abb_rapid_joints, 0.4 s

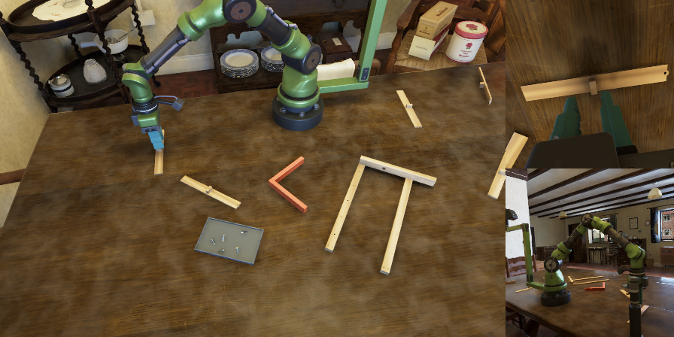R joints 54 40 -32 95 9 62 -24, 105 -444 812, 0 1 -100, -100 -4 0, 26. Camera 884 -242 1508, -66 6 -74, 14 99 -4
MoveAbsJ [53.8,40.2,-31.8,94.5,8.6,62.0,-24.3], vmax, fine, tool0;
g_MoveTo 25.9;

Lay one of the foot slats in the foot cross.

MoveAbsJ [54.5,44.7,-32.6,94.1,14.2,58.7,-25.2], vmax, fine, tool0;
